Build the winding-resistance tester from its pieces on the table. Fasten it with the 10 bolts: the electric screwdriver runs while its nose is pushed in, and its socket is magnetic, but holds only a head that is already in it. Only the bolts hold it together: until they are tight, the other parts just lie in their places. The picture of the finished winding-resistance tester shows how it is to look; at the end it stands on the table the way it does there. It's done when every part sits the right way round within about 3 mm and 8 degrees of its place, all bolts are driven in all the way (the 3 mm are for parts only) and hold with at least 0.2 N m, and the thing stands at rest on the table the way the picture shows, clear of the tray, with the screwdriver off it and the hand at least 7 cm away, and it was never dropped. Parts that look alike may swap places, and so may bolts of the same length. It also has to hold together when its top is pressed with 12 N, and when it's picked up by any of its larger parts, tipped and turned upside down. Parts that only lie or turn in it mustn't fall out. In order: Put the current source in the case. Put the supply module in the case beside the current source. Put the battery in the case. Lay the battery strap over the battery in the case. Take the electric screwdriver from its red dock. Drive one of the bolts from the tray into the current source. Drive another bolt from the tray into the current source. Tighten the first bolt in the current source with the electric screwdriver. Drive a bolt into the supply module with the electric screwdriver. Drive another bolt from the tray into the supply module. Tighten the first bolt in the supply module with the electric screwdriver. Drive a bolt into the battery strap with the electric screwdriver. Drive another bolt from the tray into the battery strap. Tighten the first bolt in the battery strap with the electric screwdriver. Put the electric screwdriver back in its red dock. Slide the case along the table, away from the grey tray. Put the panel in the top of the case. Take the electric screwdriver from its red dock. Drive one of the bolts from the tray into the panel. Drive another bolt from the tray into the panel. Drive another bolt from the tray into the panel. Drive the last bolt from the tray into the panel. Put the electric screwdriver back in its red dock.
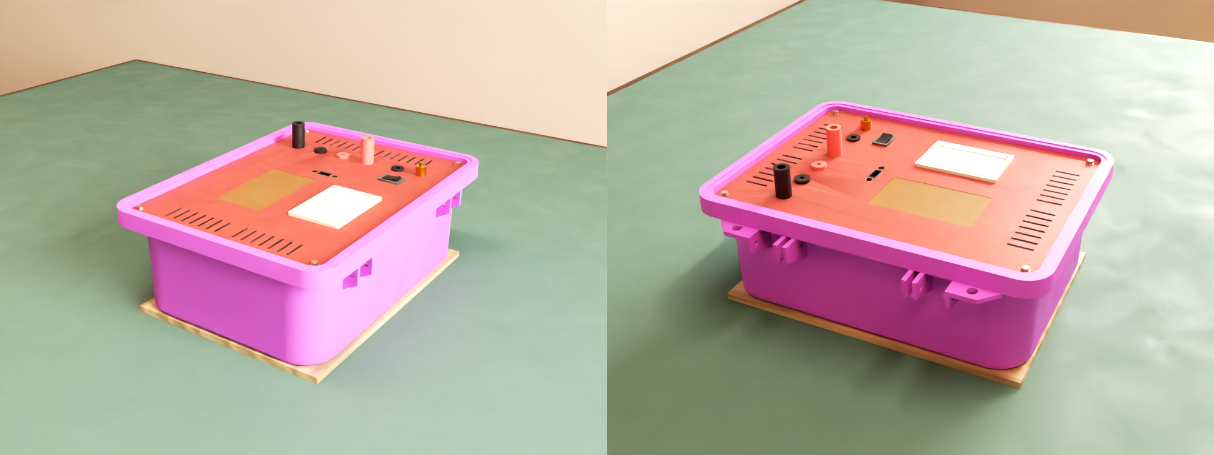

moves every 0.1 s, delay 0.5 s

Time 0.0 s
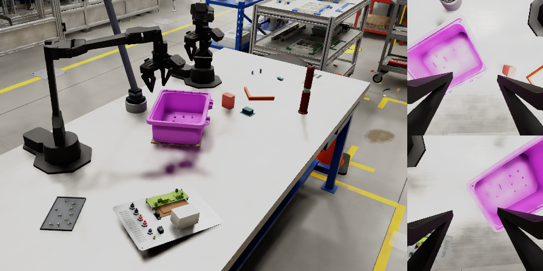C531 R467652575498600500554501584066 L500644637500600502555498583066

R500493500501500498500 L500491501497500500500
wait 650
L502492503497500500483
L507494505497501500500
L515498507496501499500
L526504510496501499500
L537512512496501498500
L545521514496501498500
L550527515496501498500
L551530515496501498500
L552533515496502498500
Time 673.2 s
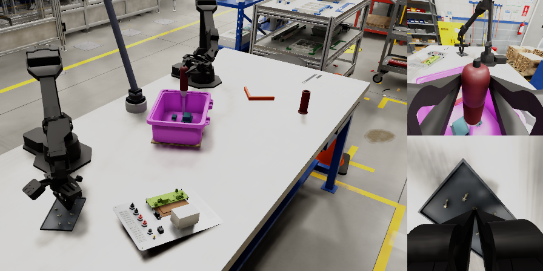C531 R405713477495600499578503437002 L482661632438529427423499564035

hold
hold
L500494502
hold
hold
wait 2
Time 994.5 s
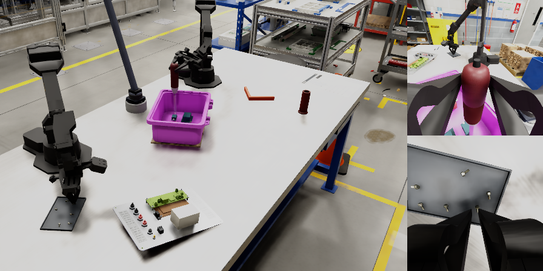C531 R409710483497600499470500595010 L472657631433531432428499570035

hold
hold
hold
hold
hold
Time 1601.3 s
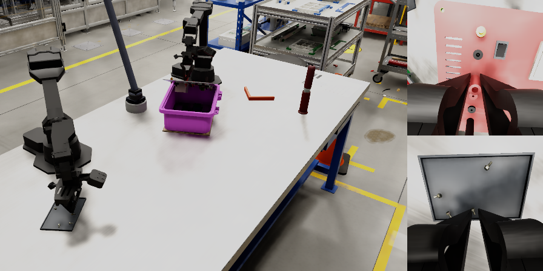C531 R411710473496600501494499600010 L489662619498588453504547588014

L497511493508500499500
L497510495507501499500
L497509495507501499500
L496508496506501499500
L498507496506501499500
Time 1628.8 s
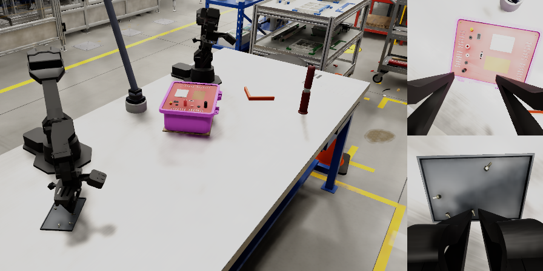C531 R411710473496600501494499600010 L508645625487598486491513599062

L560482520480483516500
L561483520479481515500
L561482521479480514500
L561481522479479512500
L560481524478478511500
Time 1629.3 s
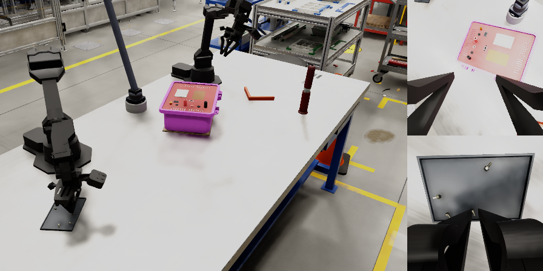C531 R411710473496600501494499600010 L530637632468590470472521594062

L559481526478477509500
L558480528478476508500
L558480529479476506500
L560482529480475506500
L561486529480475506500
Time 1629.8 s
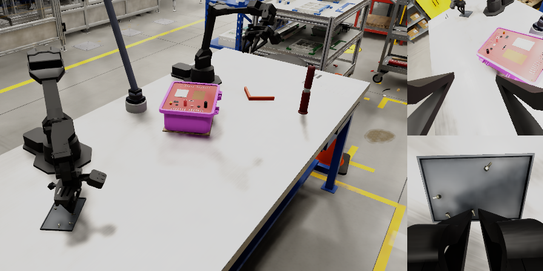C531 R411710473496600501494499600010 L556636638462572442443531576062

L560490529481475505500
L558494531482476505500
L555502532485476506500
L552512533487477508500
L549523534489478510500
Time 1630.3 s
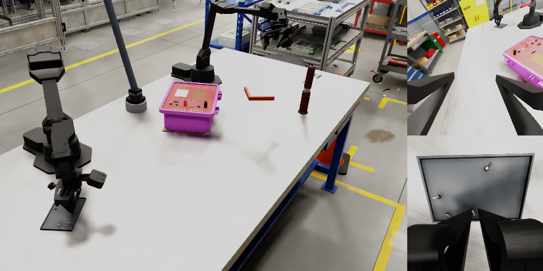C531 R411710473496600501494499600010 L581634647476551417419537545062

L545531533491478511500
L541537532492480512500
L537542529494481513500
L531547526495484514500
L526551523497486514500
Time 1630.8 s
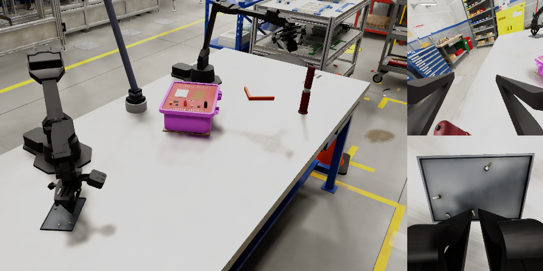C531 R411710473496600501494499600010 L603637658501532405406533510062

L519551519498488514500
L514548515499490512500
L510539511499492510500
L508528509499495507500
L506515507499496504500
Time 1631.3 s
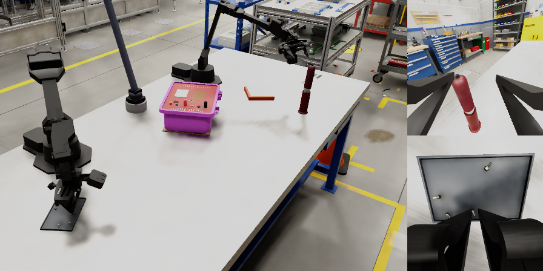C531 R411710473496600501494499600010 L618654669519528406402515484062

hold
hold
hold
hold
hold
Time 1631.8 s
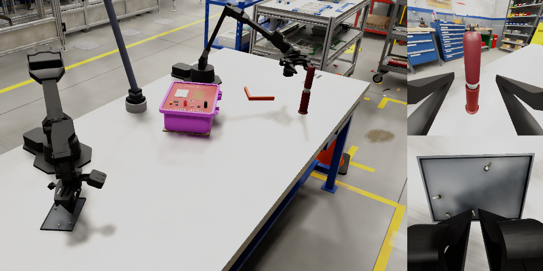C531 R411710473496600501494499600010 L623673673524531408403500474062

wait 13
L503493499
L504491494499500498500
L507491486
L509491477498501499500
L511491469
L512492465498500499500
L512493467
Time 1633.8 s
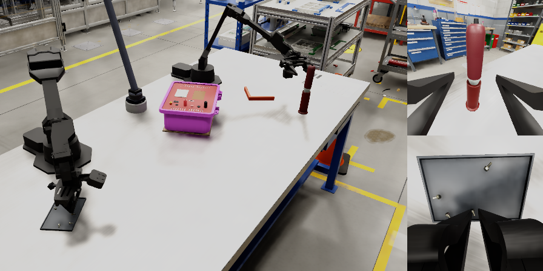C531 R411710473496600501494499600010 L623675674525532409404498473062

L511493470
L509493475
L508492482
L506490487
L505488492498500498500
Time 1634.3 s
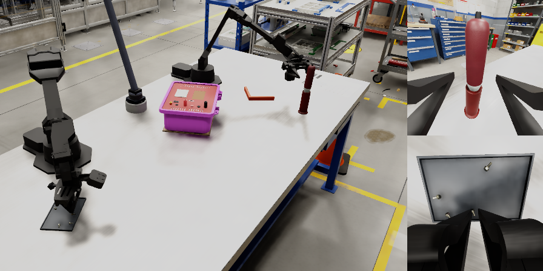C531 R411710473496600501494499600010 L625676667525532409404497473062

L504487495
hold
hold
hold
hold
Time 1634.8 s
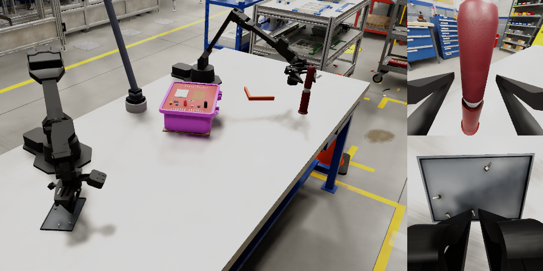C531 R411710473496600501494499600010 L627678659525533409404497473062

hold
L503487496498500498460
L503487496498500498460
L502487496498500498460
L502487496498500497460
L502487496498500497460
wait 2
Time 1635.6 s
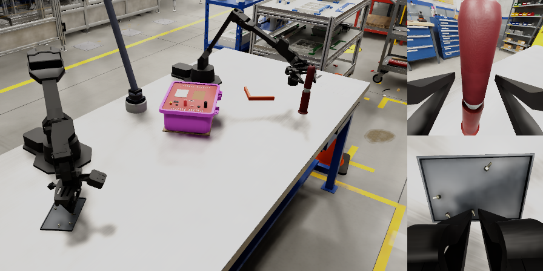C531 R411710473496600501494499600010 L628678658525532409404496472055

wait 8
L502484497
L502473497497500495500
L502461497496500494500
L502455497
L503447497
L503437497496500493500
L503429498496500492500
L501423498
L500417498
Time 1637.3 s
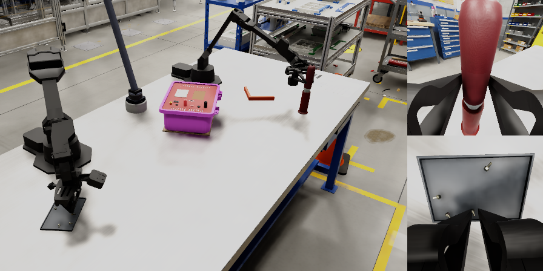C531 R411710473496600501494499600010 L628678658525532409404496472035

L499414499496500492500
L498412500
L497414501496499491500
L497418501
L497428501
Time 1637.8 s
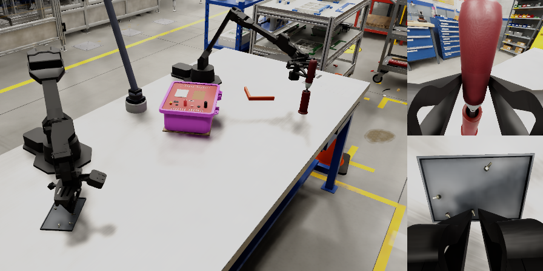C531 R411710473496600501494499600010 L629669658525532409404495472035

L496438501
L496449501496500493500
hold
hold
hold
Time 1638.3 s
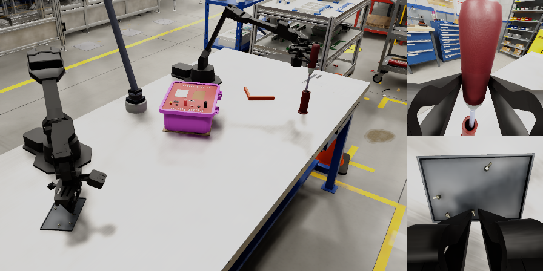C531 R411710473496600501494499600010 L629651658526532409404496471035

hold
hold
hold
hold
hold
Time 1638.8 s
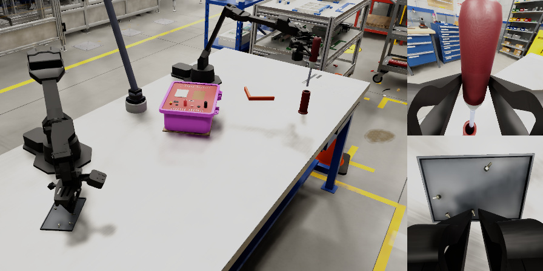C531 R411710473496600501494499600010 L629645658526531409404496471035

hold
hold
hold
hold
hold
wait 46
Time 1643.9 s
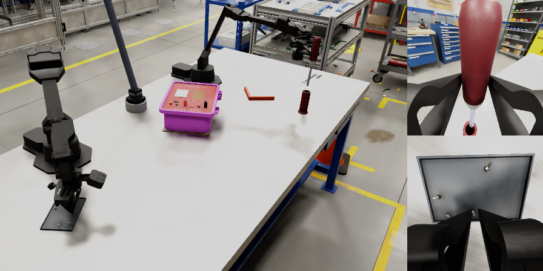C531 R411710473495600501494498600010 L629644658527531409404497471035

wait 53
R503495496498501499500
R506495494497506499500
R509496492497510499500
R512496491496513498500
R512496491496511498500
R510495492
R508495494497504499500
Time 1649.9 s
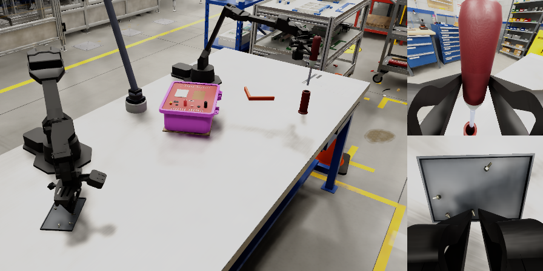C531 R411710473495600501494498600010 L629643658527531409404497471035

hold
hold
hold
hold
hold
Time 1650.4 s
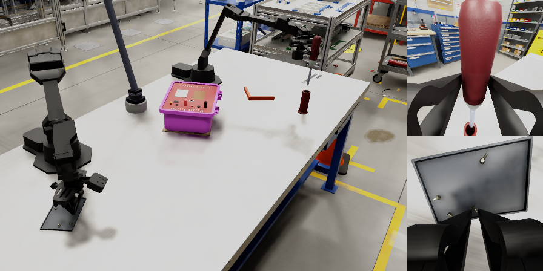C531 R412711472496600500509500600010 L629643658527531409404497471035

hold
R504496495 L496468501
R503499496 L497469501
R502502498 L497471501
R501504500 L498473500497500495500
R499505502 L498474500
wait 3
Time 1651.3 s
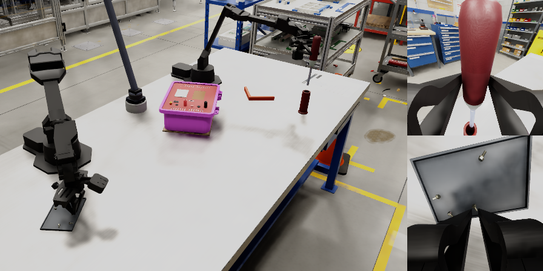C531 R413711471496600499510501599010 L629643658527531409404497471035

hold
hold
hold
hold
hold
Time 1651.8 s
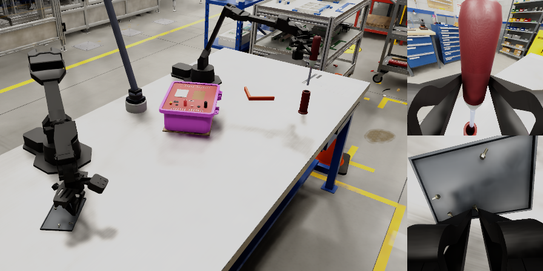C531 R413712471497600498510503599010 L629643658527531409404497471035

R500499500
R500494498
R500491497
hold
R502491494499500499500
hold
hold
R502493493
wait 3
R501494494
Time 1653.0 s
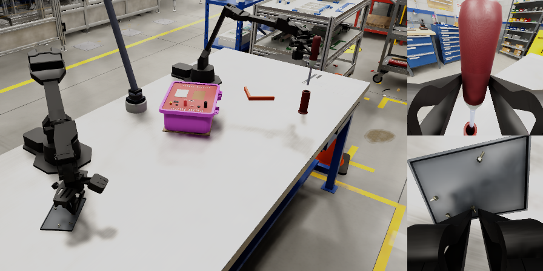C531 R413711472496600500510500600010 L629643658527531409404497471035

R500496495
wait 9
R499498498
R499500498
R498503499
R498504499
R498504499
hold
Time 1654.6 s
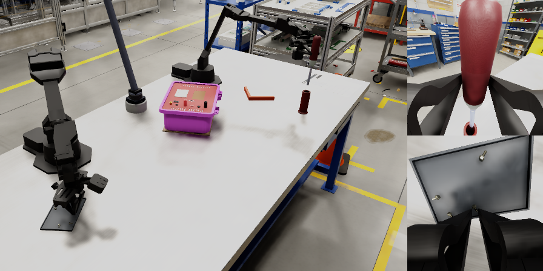C531 R413711471496600499510501600010 L629643658527531409404497471035

hold
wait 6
R499498498
R500493496
R500491495
hold
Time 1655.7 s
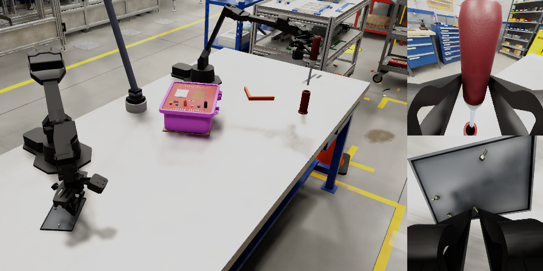C531 R413712471497600498510502599010 L629643658527531409404497471035

hold
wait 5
R501495493
R500500495
R499505497
R499506499
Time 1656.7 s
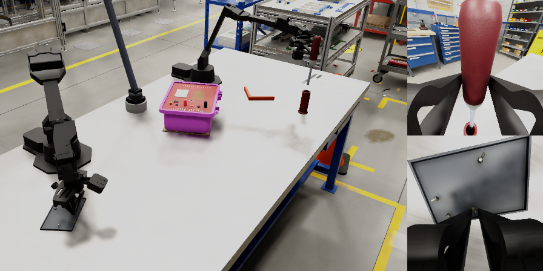C531 R412711472496600500510500600010 L629643658527531409404497471035

hold
hold
hold
hold
hold
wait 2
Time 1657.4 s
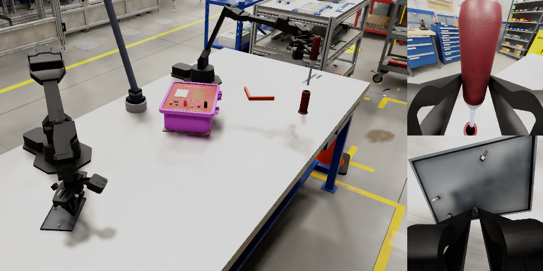C531 R413712471497600498510502599010 L629643658527531409404497471035

R498502500
R500497498
R500492496
R501492495
hold
R502493493
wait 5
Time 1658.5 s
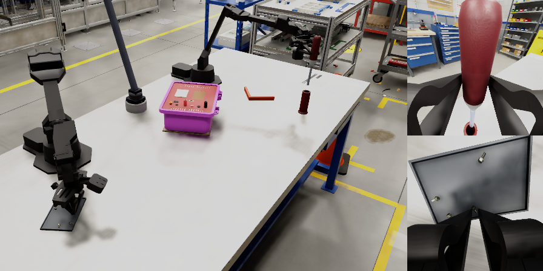C531 R412711472496600500510501599010 L629643658527531409404497471035

R501496494
R500501496
R499505498
R498506499
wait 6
R498503501500500500490
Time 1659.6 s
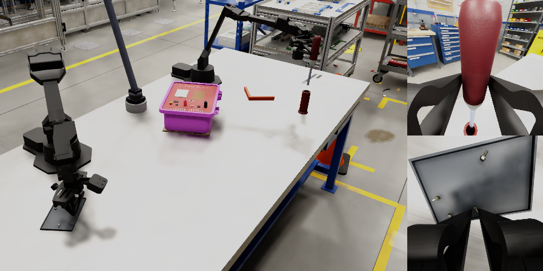C531 R413712471497600498510502599010 L629643658527531409404497471035

hold
hold
hold
R497503497
hold
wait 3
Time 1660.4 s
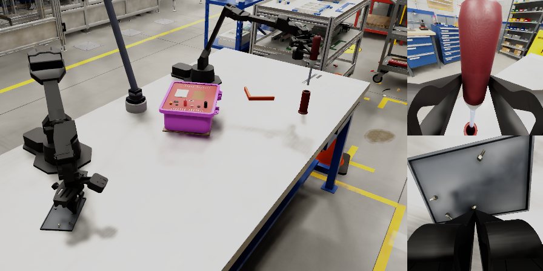C531 R413712472497600498510502600000 L629643658527531409404497471035

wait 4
R497503497499500500514
R499500497499500500509
R501497497499500499500
R501495501500500500500
R502492501499500499500
R502488499
R503484497498500499500
R504481495
R504480494
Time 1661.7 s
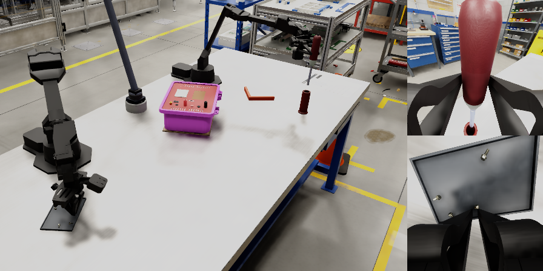C531 R413712471498600497510503599008 L629643658527531409404497471035

R505480493
R505482493
hold
hold
hold
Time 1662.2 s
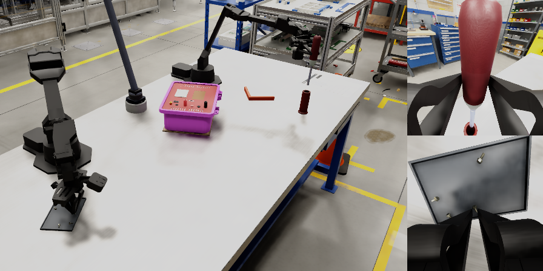C531 R412711472497600499510502599008 L629643658527531409404497471035

hold
hold
hold
hold
hold
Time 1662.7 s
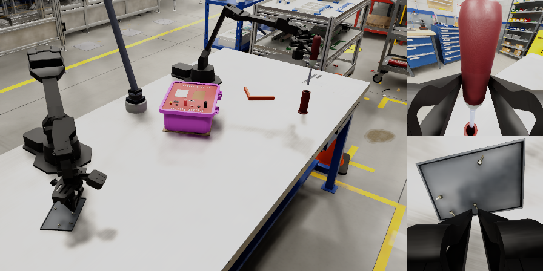C531 R412708472497600499510502599008 L629643658527531409404497471035

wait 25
R504489494
hold
hold
hold
hold
hold
hold
hold
R503490494496502498500
R499492494495507498500
R497493492494515498500
R494494489491524497500
R492494485489533496500
R491493481486540494500
R491493479485544493500
R491493478485546491500
R492493478485546489500
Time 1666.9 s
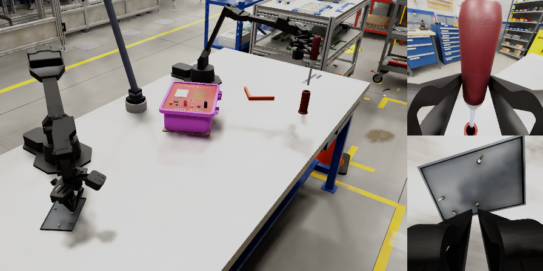C531 R412708471497600496519504598008 L629643658527531409404497471035

R492493478486545487500
R492493478486544486500
R492492479487541486500
R493492482488535487500
R495491486491526490500
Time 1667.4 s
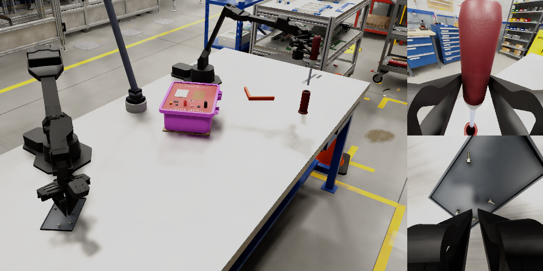C531 R409709465497598482570515570008 L629643658527531409404497471035

R496491489493517492500
R498491492495509495500
hold
hold
hold
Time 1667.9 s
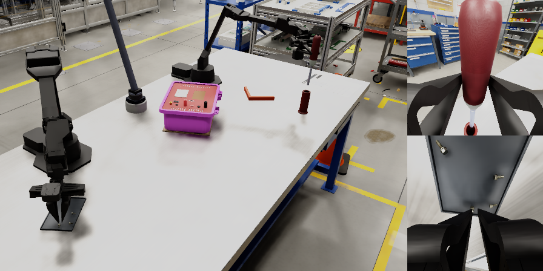C531 R406709459498595469598508518008 L629643658527531409404497471035

hold
hold
hold
hold
hold
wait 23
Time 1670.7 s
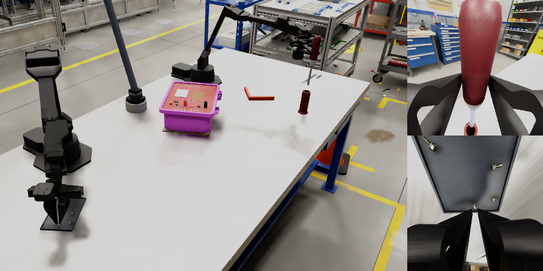C531 R405709458499594466600504507008 L629643658527531409404498471035

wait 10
R499494496
R499498496 L498475500
R499504496
R499509496
R499511497 L498474501
hold
R498503498
hold
hold
hold
R498500498
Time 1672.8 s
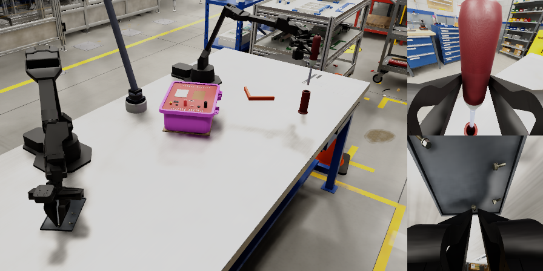C531 R405712457499594465600503507008 L629643658527531409404498471035

hold
hold
R498500498499501500492
hold
hold
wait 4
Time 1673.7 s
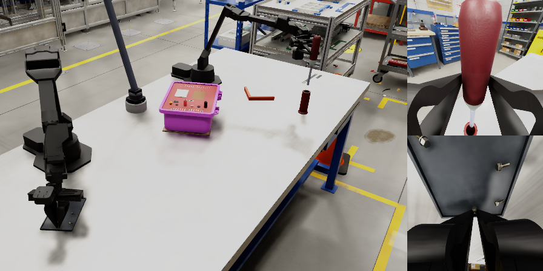C531 R405712457499593464600504506003 L629643658527531409404498471035

hold
hold
hold
hold
hold
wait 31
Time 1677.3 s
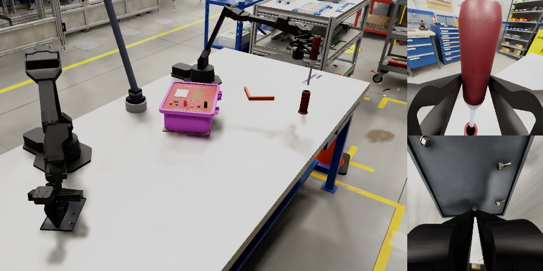C531 R405712457499593464600504506002 L629643658527531409404498471035

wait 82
R501498498 L496475499
R502490495498500499500 L490471495496501495500
R504482494497500498500 L482467489496503495500
R510478498498500497500 L471463479496506494500
R518475504499501495500 L461458469496509494500
R529477516502502492500 L451456460496512494500
R539482529506503490500 L444459455496513494500
R547486539509504488500 L440463455496514495500
R551489546512505487500 L437466456496514496500
R552490551513504487500 L435468458496514495500
